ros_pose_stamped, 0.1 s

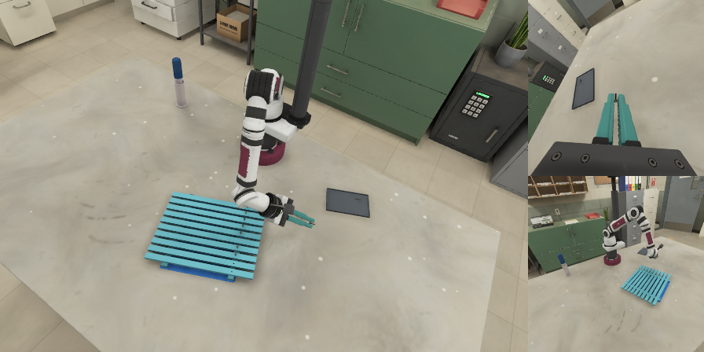R 232 314 65, -50 66 -56, 82 16 -54, 6. Camera 809 435 902, -59 -30 -75, -54 84 9
pose: {position: {x: 0.2323, y: 0.3137, z: 0.0652}, orientation: {x: -0.646, y: -0.604, z: -0.047, w: 0.465}}
gripper: {position: 0.0061}

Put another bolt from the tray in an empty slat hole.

pose: {position: {x: 0.2732, y: 0.2975, z: 0.0668}, orientation: {x: -0.611, y: -0.703, z: 0.002, w: 0.365}}
gripper: {position: 0.0000}
